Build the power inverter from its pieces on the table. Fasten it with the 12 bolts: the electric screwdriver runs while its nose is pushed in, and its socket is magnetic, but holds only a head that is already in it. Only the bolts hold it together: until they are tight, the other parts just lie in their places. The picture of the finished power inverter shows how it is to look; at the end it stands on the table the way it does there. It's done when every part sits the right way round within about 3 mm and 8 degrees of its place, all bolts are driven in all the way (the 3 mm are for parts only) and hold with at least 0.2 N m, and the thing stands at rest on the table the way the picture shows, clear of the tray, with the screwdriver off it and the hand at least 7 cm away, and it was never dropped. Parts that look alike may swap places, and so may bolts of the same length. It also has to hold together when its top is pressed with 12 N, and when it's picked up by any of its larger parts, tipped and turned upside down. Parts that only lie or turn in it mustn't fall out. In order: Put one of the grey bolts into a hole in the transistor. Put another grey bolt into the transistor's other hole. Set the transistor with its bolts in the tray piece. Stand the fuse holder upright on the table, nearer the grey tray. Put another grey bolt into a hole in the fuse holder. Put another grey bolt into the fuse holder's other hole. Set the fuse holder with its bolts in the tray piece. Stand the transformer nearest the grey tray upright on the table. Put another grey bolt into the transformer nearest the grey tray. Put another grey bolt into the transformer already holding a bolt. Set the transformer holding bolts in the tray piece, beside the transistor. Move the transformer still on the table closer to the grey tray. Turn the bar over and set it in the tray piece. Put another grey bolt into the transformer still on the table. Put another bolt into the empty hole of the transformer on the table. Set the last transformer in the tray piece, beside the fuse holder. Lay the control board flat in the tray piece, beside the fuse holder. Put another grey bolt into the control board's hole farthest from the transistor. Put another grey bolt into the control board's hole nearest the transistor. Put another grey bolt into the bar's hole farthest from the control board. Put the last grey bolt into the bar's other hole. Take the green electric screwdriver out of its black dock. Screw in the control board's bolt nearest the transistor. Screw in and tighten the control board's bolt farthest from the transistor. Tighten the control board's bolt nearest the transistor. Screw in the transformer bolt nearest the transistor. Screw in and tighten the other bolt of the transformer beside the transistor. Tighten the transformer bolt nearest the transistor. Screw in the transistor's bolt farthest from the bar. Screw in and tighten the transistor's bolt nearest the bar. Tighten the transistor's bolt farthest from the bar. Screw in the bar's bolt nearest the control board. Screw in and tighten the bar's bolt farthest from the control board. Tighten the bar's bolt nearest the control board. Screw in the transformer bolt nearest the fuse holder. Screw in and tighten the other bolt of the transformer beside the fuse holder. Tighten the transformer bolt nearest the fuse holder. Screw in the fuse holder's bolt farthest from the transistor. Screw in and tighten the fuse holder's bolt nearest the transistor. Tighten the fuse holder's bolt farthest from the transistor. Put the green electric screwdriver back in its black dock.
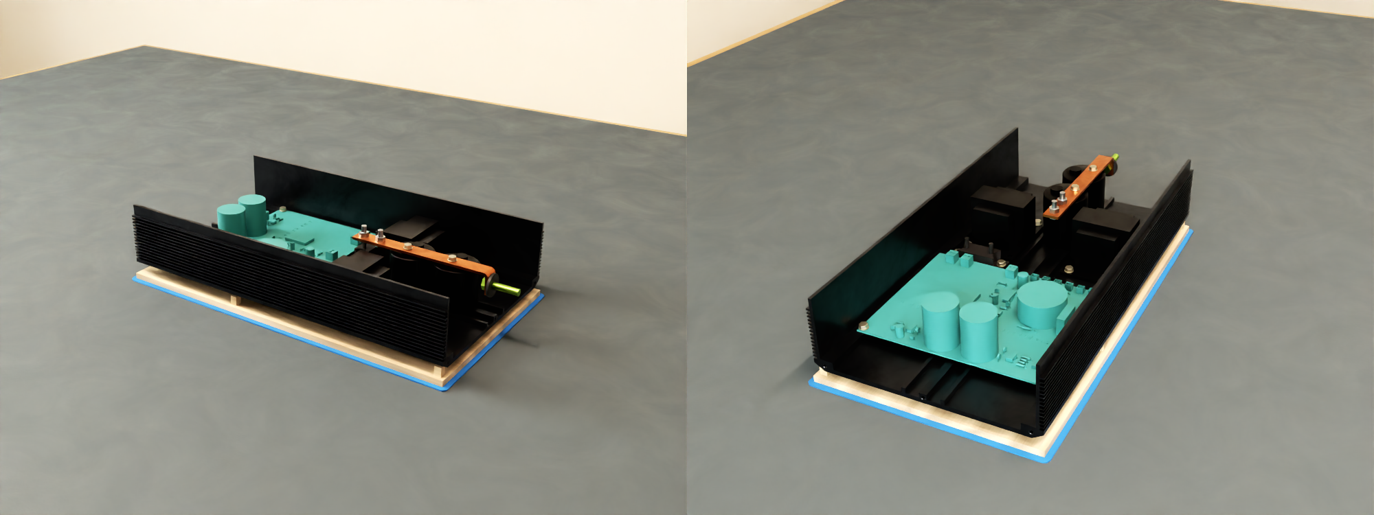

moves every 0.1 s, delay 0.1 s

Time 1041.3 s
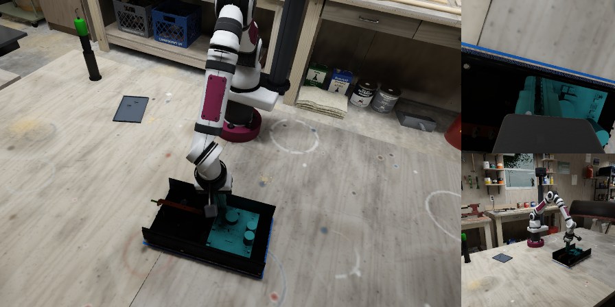C546 R504661357514597520599487493006

R499501501
hold
hold
R499500500
hold
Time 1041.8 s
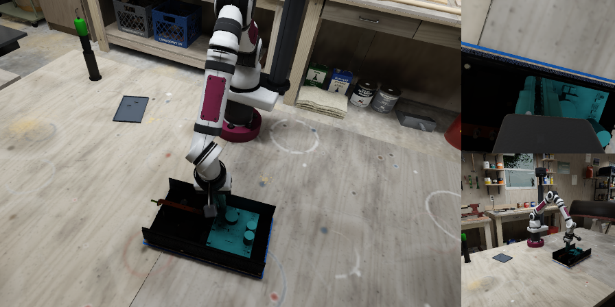C546 R504661357514597520599487493006

hold
R500501500
hold
hold
R501500501
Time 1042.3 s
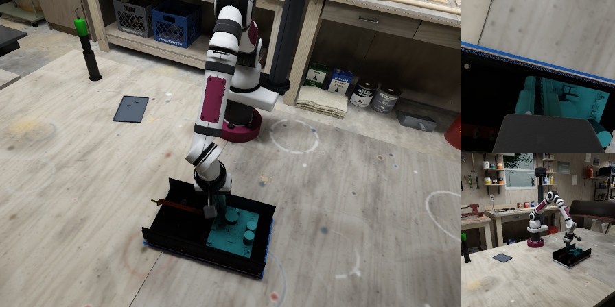C546 R504661357514597521599487493006

hold
hold
hold
hold
hold
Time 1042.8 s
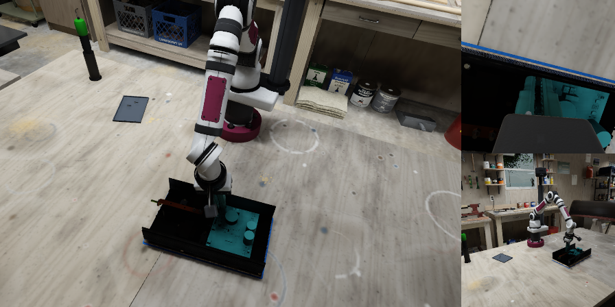C546 R504661357514597520599487493006

hold
hold
hold
hold
hold
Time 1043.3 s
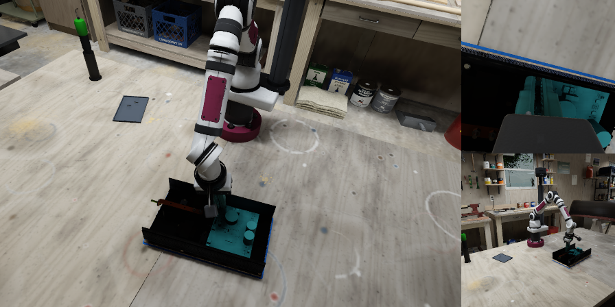C546 R504661357514597520599487493006

hold
hold
hold
hold
hold
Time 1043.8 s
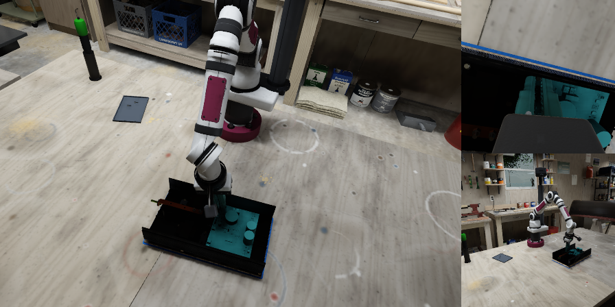C546 R504661357514597520599487493006

R500500500
hold
hold
hold
hold
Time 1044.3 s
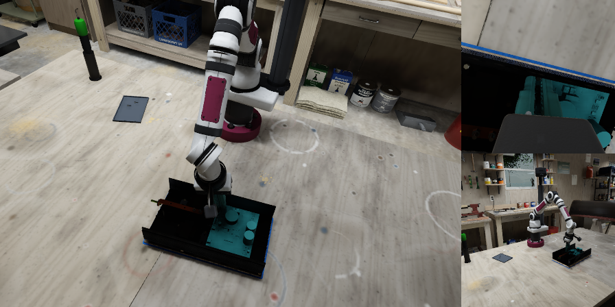C546 R504661357514597521599487493006

hold
hold
hold
hold
hold
hold
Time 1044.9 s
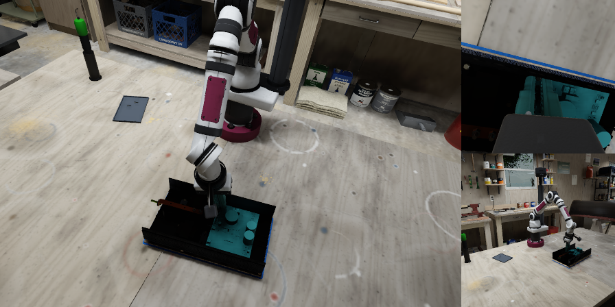C546 R504661357514597521599487493006

hold
hold
R500500500500500500514
R500500500500500500504
hold
hold
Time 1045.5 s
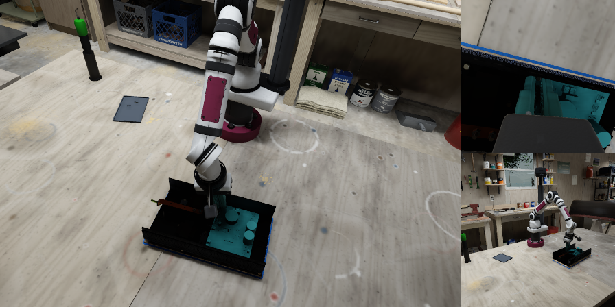C546 R504661357514597521599487493010

hold
hold
hold
hold
hold
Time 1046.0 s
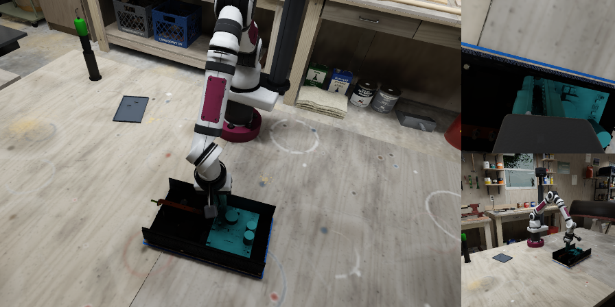C546 R504661357514597521599487493010

hold
hold
hold
hold
hold
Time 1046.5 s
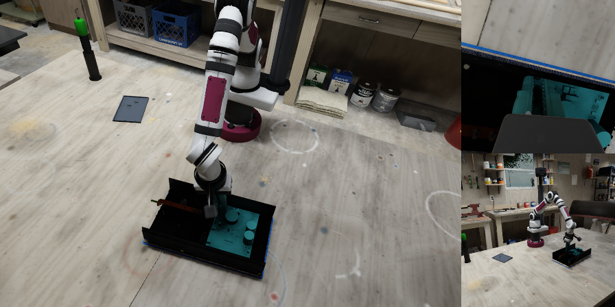C546 R504661357514597521599487493010

hold
hold
hold
hold
hold
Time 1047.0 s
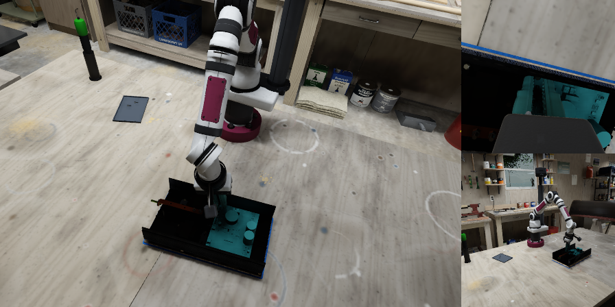C546 R504661357514597521599487493010

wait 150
R500497500
R500493500
R500483500
R499473501
R497465502500501500500
R492461503500502500507
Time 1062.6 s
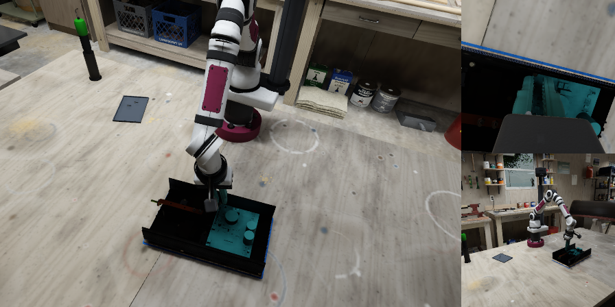C546 R504652358514597520599487493010

R480466506500505500500
R469474510499508501500
R459484515499510501500
R453491518498511501500
R450495522498512502500
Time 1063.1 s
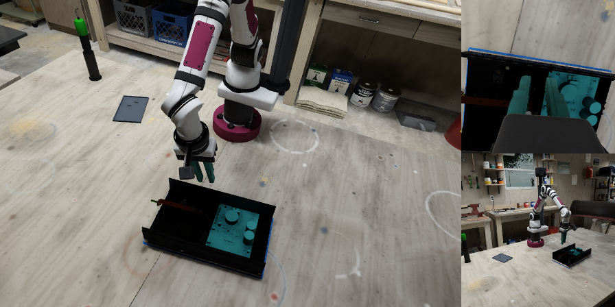C546 R489638363516598515597487480017

R450497526498513503500
R452499529499513503500
R453500531499512503500
R455501533499512503500
R457503535499512504500
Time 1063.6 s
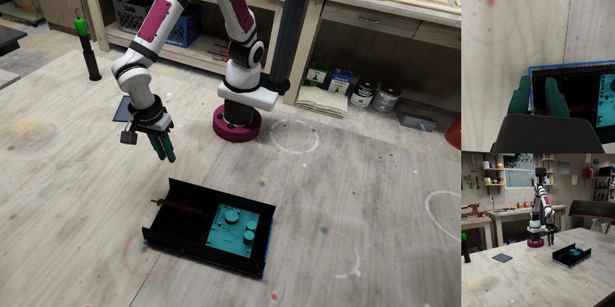C546 R464637378516599507591489459017

R459504537499512504500
R461505540500512504500
R463506542500512503500
R466507543500512504500
R469508545501512504500
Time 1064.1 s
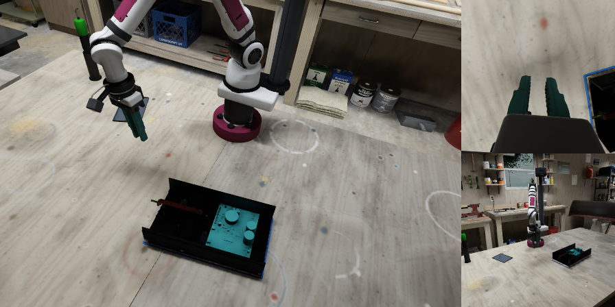C546 R444639399512599501580491440017

R470509547501512504500
R472510549501512504500
R475511550502512504500
R478512551502512503500
R481513552502512503500
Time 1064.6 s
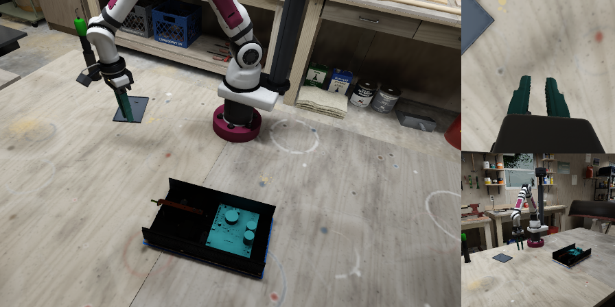C546 R431644425507600500565495424017

R484514553502512503500
R487515554502511503500
R490515554503511504500
R492516553503512503500
R495516549503511503500
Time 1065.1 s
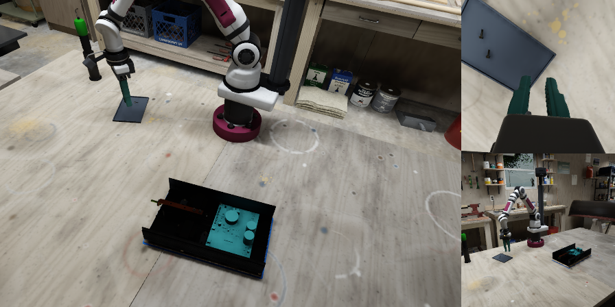C546 R424652453502600500547499412017

R497515543503509502500
R499512532503507502500
R499508520502505501500
R500504510
hold
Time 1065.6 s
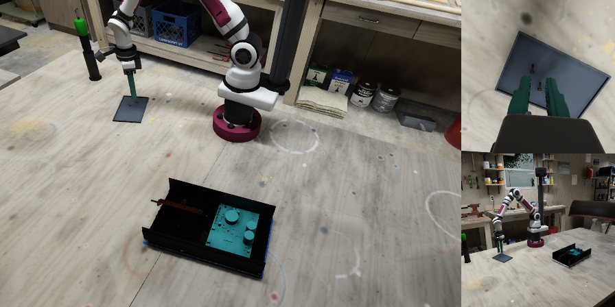C546 R424658470500600502535502406017

R500500501
hold
hold
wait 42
R500500500500500500496
R500502500
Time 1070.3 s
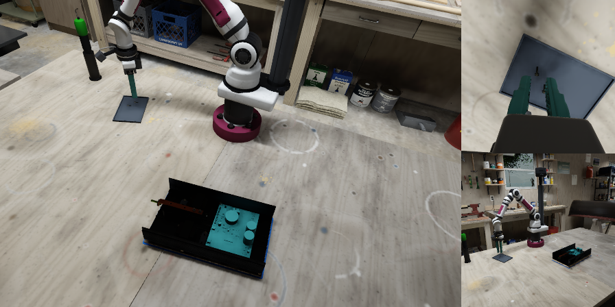C546 R424658470500600503535503406017

R499504500
R499507500500499500500
R499510500500498500500
R500512501500498500500
R500512501500498500500
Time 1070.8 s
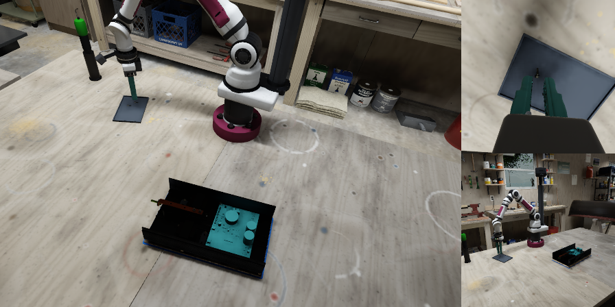C546 R423662470500600503537503407013

R500511500
R500509500
R500506500
R499504500
hold
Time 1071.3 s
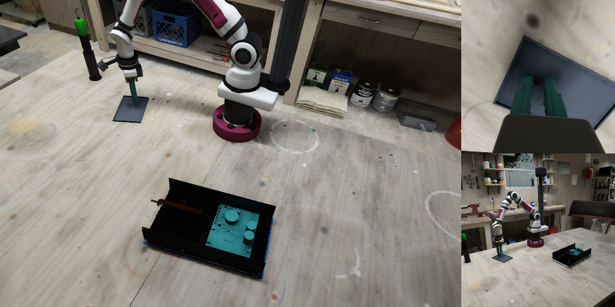C546 R423666470500600503538503407013

hold
R500500500500500501487
hold
hold
hold
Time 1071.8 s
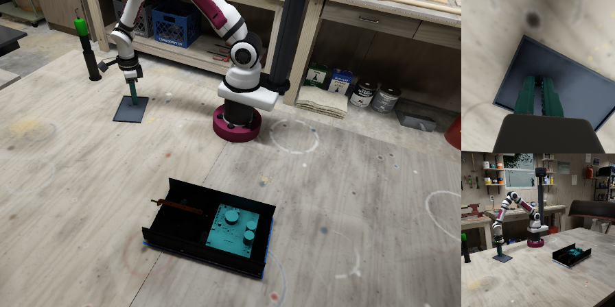C546 R423667470499600503538503407006

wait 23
R500499500
R500498500500499500500
R501497500500497500500
R501495500500492499500
R502495500500485499500
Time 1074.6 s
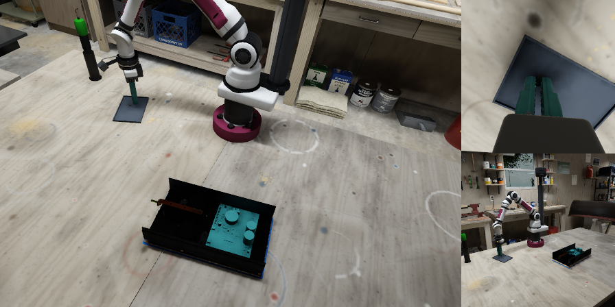C546 R423665470499600503543503410006

R502496500500476500500
R503497500500470500500
R504498500500466500500
R504500500500463500500
R504500500500462499500
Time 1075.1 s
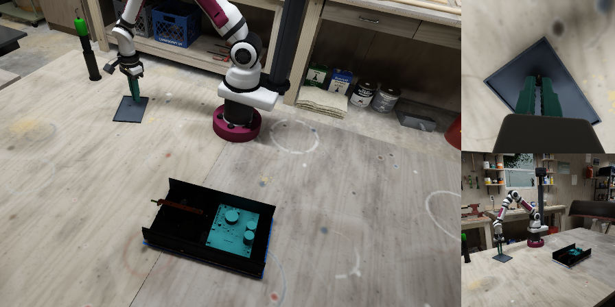C546 R424664470497600503584504446006

R505500500500463499500
R504500500499464500500
R504501500499465500500
R503502500500471500500
R502503500500478500500
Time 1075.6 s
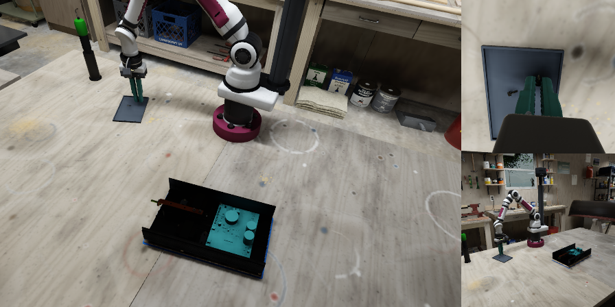C546 R426664470497600501600503507006

R501505500500487500500
R501505500500494500500
R500504500
R500503500500499500514
R500501500500500500507
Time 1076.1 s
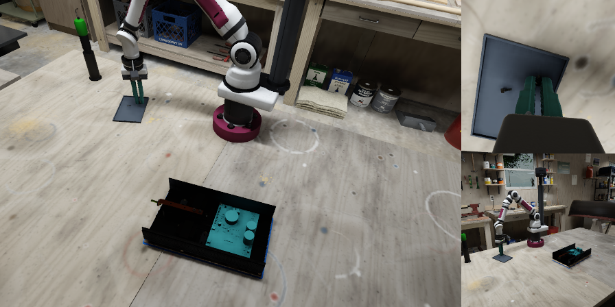C546 R427667469497600500598503520009

R500500500
hold
hold
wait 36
R500499500
R500497500
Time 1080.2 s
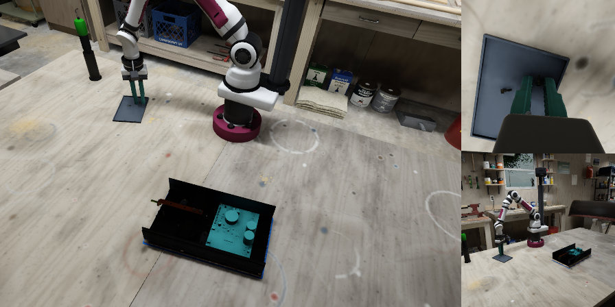C546 R426666469497600500598503520013

R500494500501497499504
R500492499502491498500
R500491499503484497500
R501491499504477496500
R501492498505470494500
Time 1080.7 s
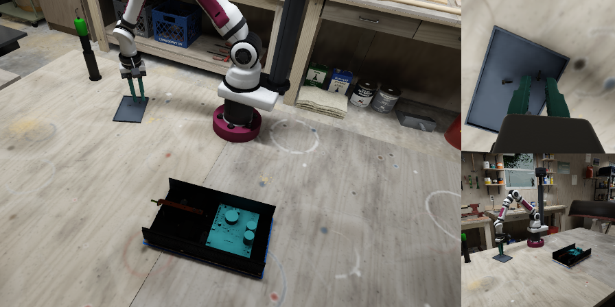C546 R427662469500600504591498541017

R501493498506466492500
R501495498507465491500
R501496498508464490500
R501496498508465489500
R501496498508466488500
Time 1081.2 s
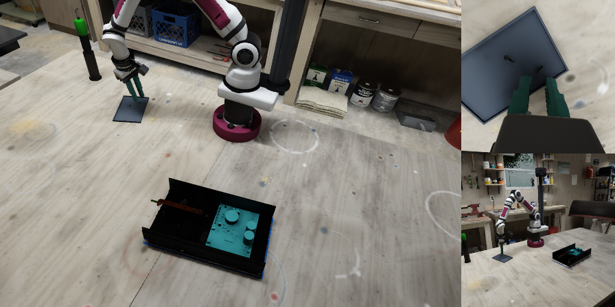C546 R427660467510597520546478586017

R501497498508466487500
R500498499508466487500
R500498499509466486500
R500498498510467485500
R500499498510468484500
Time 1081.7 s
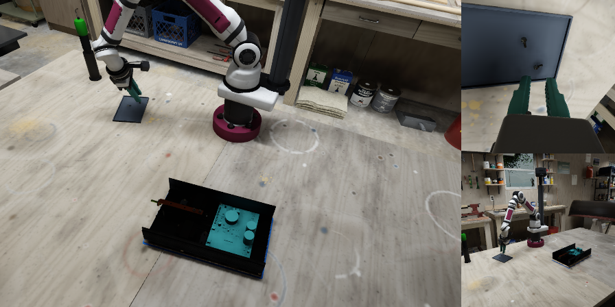C546 R428659466514589543480460589017

R500500498510468483500
R500500498511469482500
R500500498512469482500
R500501498512470482500
R501502498513471481500
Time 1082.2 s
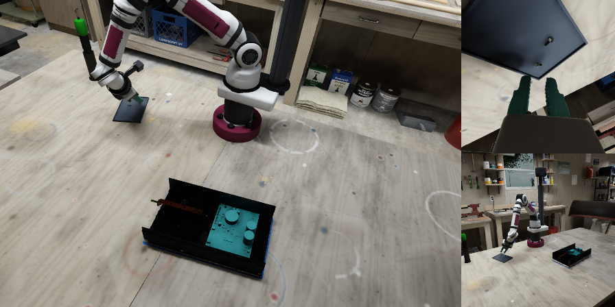C546 R429659465509574567423463552017

R500502498514472480500
R500502497514472479500
R500502497514474480500
R500503498513477482500
R499503498511481485500
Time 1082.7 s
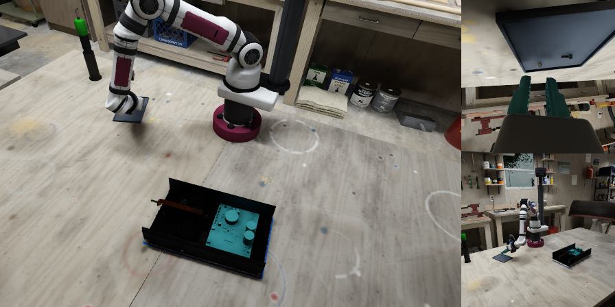C546 R430660464496553584400490501017

R499502499508487489500
R500501499504493494500
R500501500501497498500
R500500500
R500500500500500500500
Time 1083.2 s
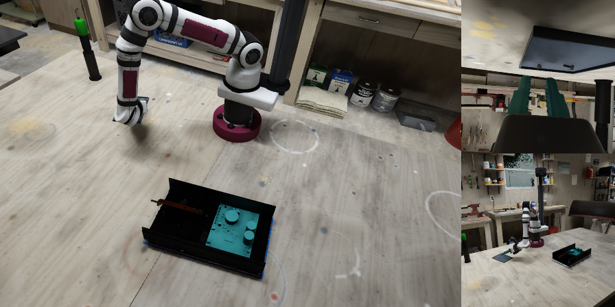C546 R429661464489548587401502487017

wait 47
R500500501500500500496
R500501502
R499503505
R498505508500499500500
R498506509
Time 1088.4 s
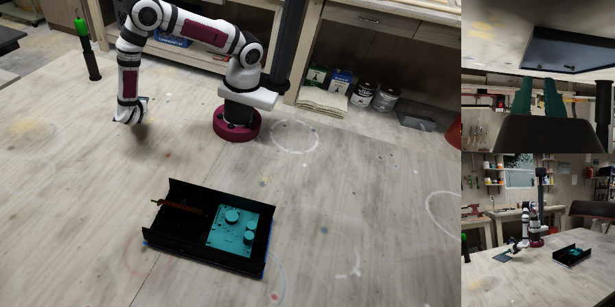C546 R429662465489548587401502487013

R499506509500499500500
R499506508
R499505507
R499504505
hold
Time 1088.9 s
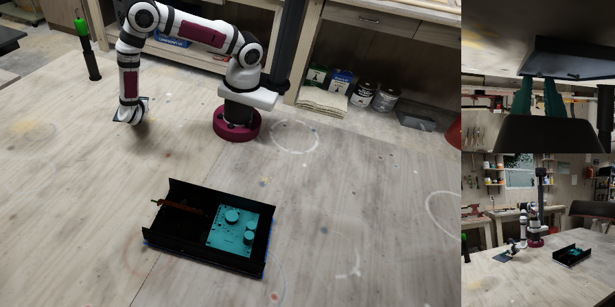C546 R429665470489548587401502486013

R500501501
hold
R500501500500500500487
hold
R500500500
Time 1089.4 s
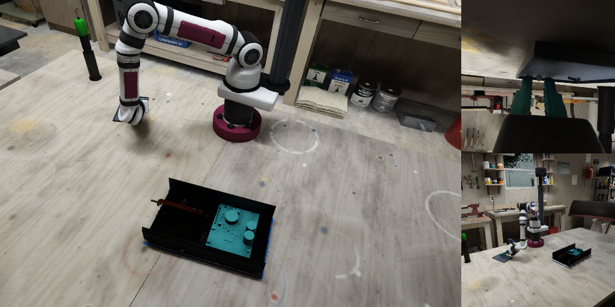C546 R429665470488548587401502486008

hold
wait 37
R500499500
R500497500
R500493497499501503500
R500489491496503508500
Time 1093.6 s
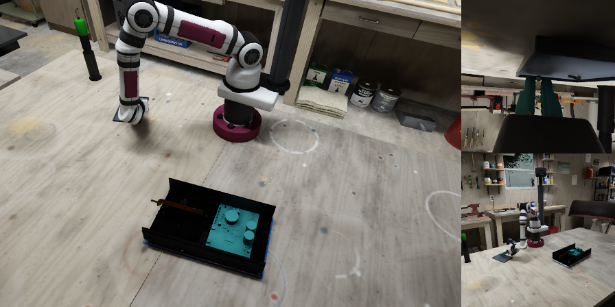C546 R429664470488548587401500486006

R500486483493506514500
R500485474489510520500
R500486468486514525500
R501487464484517528500
R502487461482519528500
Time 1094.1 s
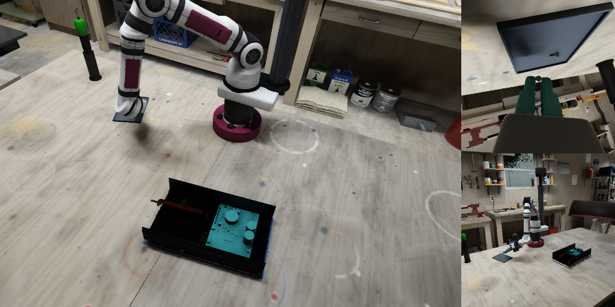C546 R428657455483559579408461510006

R503488458481520528500
R504489457481522527500
R505490457481524525500
R506491457481525524500
R508492456482526523500
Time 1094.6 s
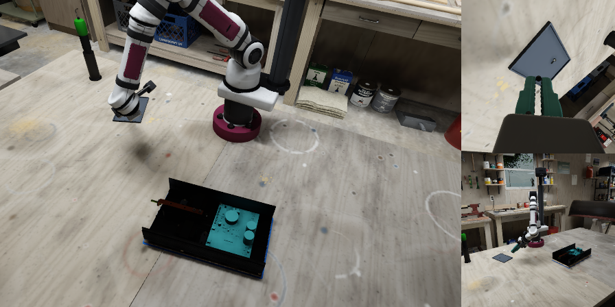C546 R430651432479574564450435557006

R510493455482527521500
R511493454482529520500
R513494455483530519500
R515494455484531517500
R517495454485533516500
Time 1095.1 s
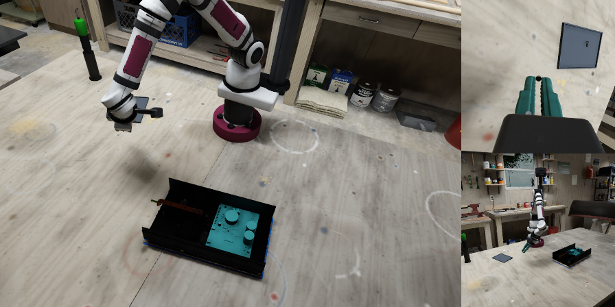C546 R435646408480583552512449585006

R519495454486534515500
R521496454487534514500
R522497454489535513500
R524499455491536512500
R525501456492537512500
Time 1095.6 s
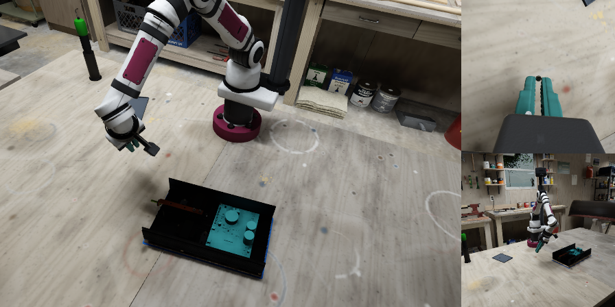C546 R446644384488588546572476565006

R527502457494537511500
R529502458496537511500
R530503459498538511500
R531504461499538511500
R531505463501536510500
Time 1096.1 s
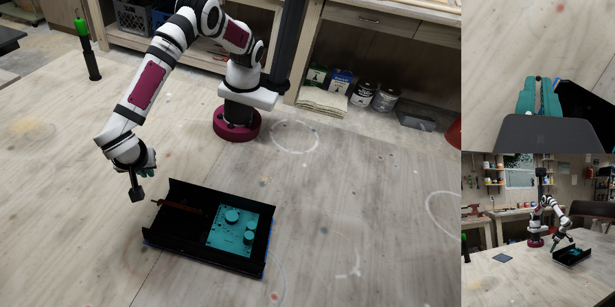C546 R460644363500589545600498504006

R530505467502533509500
R525505473503527508500
R518505481502519506500
R511504489501511503500
R505502495501505501500
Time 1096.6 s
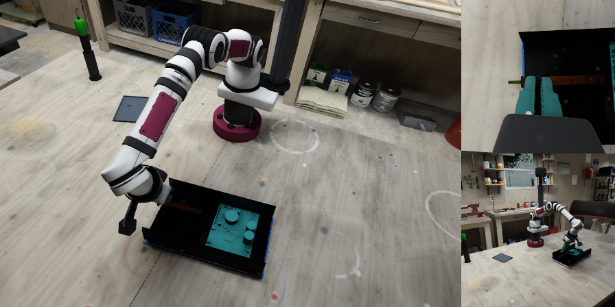C546 R472646351509587548592511463006

hold
R499500500500500500500
hold
hold
hold
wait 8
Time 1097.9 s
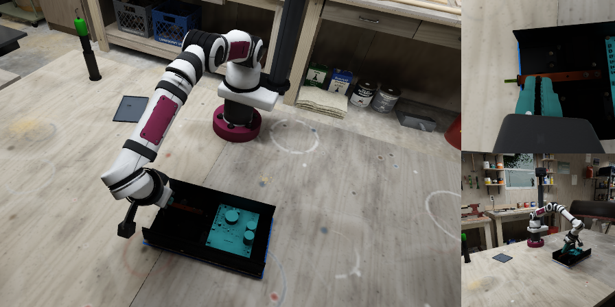C546 R472646350509587548592511462006

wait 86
R501501500
R501503501
R501506501
R501508501
R502509501
R501508501
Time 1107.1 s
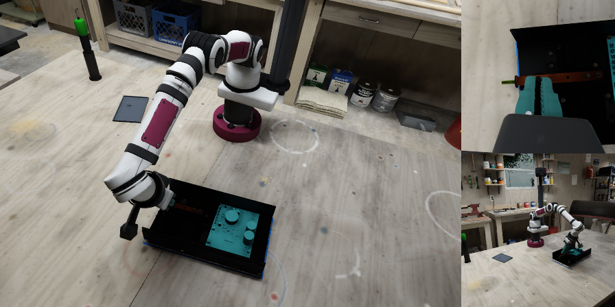C546 R473650351509587548592511462006

R500505500
R500503500
hold
R500501500
hold
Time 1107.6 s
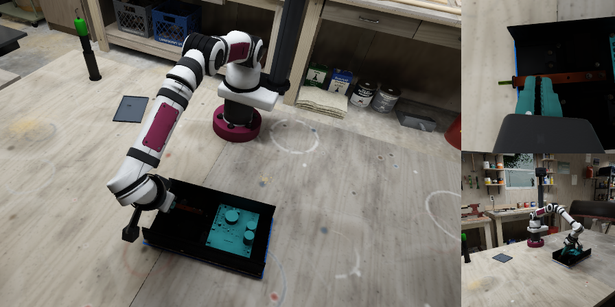C546 R473651351509587548592511462006

R500501500
R499501500
R498501500
hold
R500502499
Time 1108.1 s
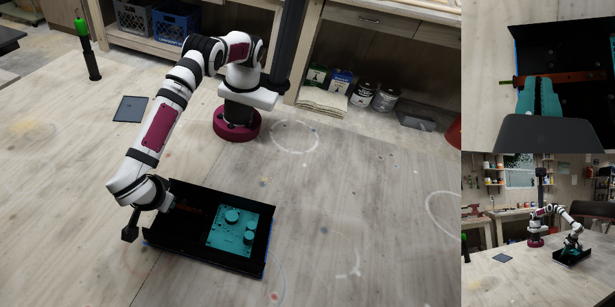C546 R472652351510587548592511462006

hold
R501502498
hold
R500502499
R499501500
